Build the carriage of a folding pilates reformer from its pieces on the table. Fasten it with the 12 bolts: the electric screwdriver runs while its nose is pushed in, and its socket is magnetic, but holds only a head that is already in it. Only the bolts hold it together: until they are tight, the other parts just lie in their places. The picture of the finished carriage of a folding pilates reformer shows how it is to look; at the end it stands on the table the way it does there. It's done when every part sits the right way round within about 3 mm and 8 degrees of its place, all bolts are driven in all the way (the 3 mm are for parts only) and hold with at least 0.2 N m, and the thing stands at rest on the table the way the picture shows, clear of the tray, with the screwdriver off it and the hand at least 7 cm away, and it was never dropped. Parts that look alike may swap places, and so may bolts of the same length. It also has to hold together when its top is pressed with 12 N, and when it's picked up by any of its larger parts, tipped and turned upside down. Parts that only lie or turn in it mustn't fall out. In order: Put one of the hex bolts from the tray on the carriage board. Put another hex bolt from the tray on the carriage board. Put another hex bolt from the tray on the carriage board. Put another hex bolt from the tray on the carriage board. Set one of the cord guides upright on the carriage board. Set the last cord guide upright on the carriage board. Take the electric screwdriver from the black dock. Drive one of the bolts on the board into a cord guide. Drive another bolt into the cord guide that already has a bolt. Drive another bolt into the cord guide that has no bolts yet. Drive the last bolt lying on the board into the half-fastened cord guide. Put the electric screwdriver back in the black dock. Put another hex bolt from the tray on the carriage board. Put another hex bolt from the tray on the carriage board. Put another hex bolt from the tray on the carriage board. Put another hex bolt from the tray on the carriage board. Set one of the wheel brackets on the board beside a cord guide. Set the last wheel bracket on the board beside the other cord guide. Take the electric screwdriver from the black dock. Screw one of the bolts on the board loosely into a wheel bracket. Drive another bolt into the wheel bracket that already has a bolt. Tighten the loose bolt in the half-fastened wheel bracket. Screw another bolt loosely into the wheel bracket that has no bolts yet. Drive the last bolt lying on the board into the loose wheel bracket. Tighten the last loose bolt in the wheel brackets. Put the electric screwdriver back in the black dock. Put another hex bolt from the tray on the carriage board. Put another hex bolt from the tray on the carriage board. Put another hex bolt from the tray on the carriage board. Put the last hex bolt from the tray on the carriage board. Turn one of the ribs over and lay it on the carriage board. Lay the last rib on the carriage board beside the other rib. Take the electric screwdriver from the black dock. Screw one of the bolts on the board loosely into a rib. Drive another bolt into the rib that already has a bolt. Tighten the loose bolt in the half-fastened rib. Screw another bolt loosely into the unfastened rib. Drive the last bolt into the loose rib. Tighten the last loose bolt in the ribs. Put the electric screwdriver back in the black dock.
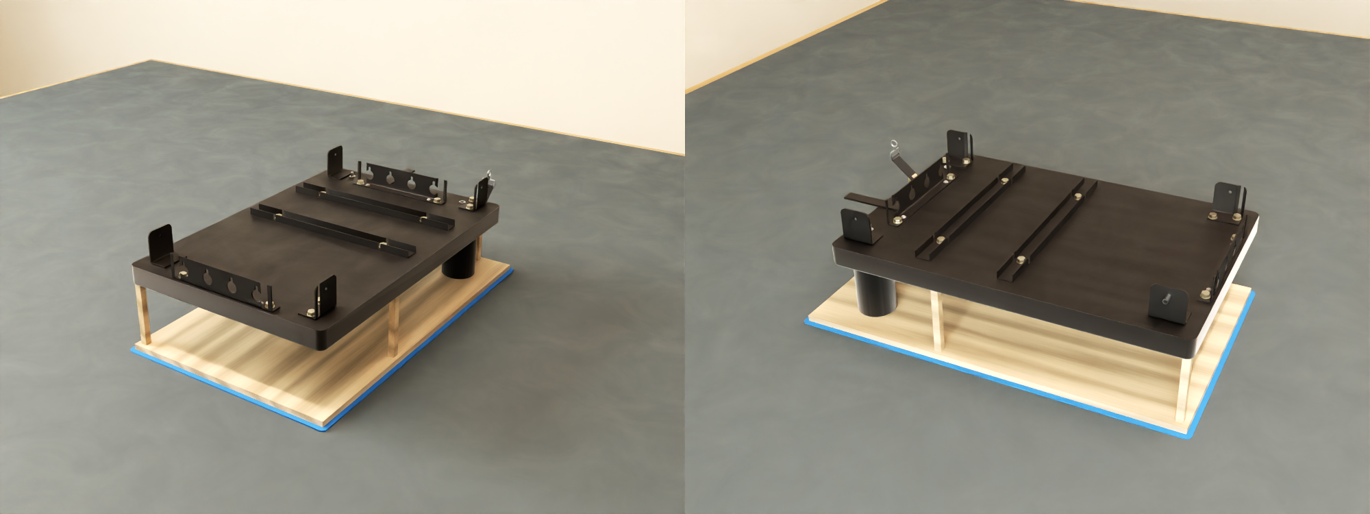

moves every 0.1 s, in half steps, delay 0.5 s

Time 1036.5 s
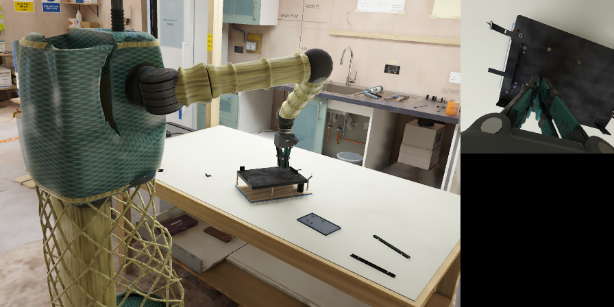C520 R565669693502600497407501463006e572542596

hold
hold
hold
hold
hold
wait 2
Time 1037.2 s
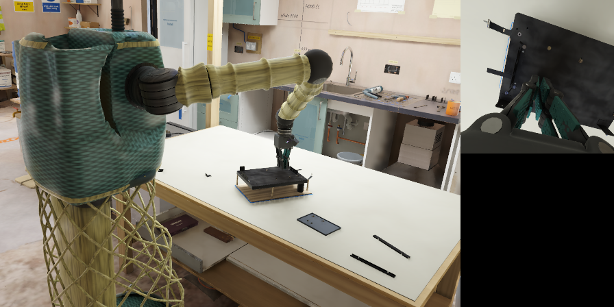C520 R565669693502600497407501463006e572542596

R496506506
R494510510
R494512510
R496512508
R496510506
R498508502
R498506502
R498506502
R500504500
R500504500
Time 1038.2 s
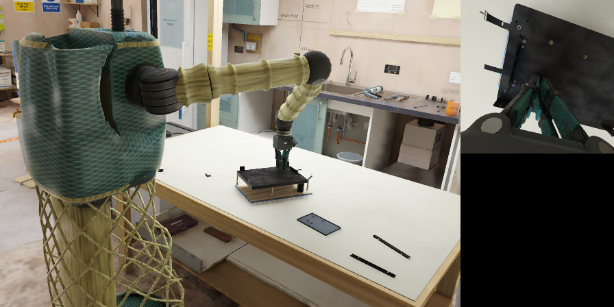C520 R564672695502600497407501463006e571544599

R500504500
hold
hold
hold
hold
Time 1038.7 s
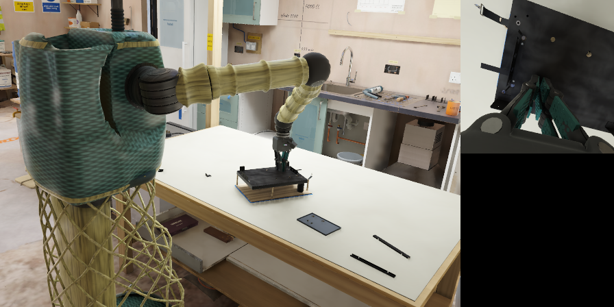C520 R564674695502600497407501463006e571545600

hold
hold
hold
R500504498500500500506
hold
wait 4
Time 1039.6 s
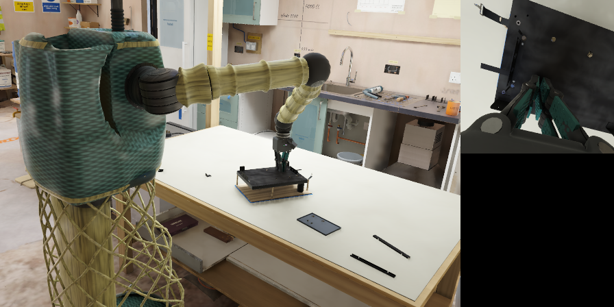C520 R564674695502600497407501463009e571546600

R498500500
R498496500
R500492498
R502482494
R504476490
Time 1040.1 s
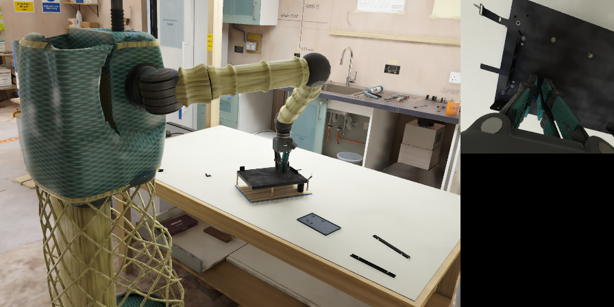C520 R564674695502600497407501463012e571546600

R504478490
R502486492
R500492496
hold
hold
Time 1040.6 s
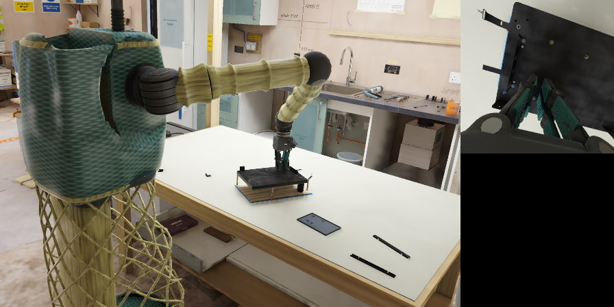C520 R565671694502600497407501463012e572543597

hold
hold
hold
hold
hold
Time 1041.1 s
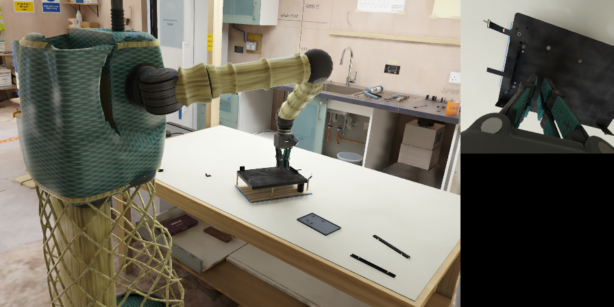C520 R565669693502600497407501463012e572542596

hold
hold
hold
hold
hold
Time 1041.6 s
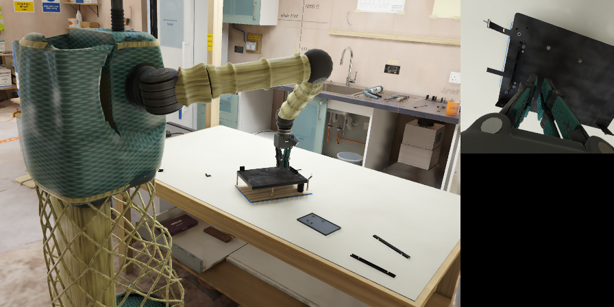C520 R565669693502600497407501463012e572542596

hold
hold
hold
hold
hold
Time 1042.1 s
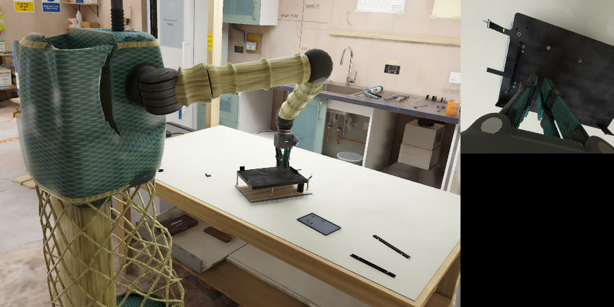C520 R565669693502600497407501463012e572542596

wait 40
R500498502
R500496502
R500492500
R498488500
R494488502500496500500
R486490504500490500503
R472494508500480500500
R458500513500468500504
R442504519500458500500
